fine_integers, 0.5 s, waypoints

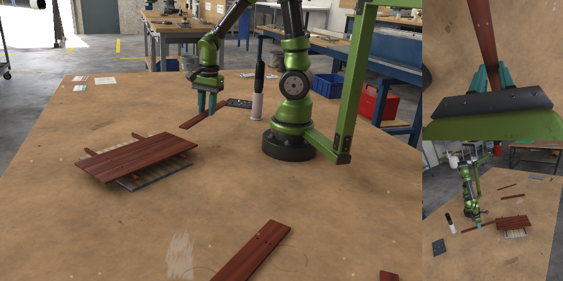R 221 -192 80, 2 -2 -100, 76 -64 3, 28. Camera 472 912 459, -22 -89 -40, -97 23 2
22050,-19242,8003,28211,13102,150,2788

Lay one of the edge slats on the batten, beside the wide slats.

32879,-4090,8503,28679,10523,411,1900
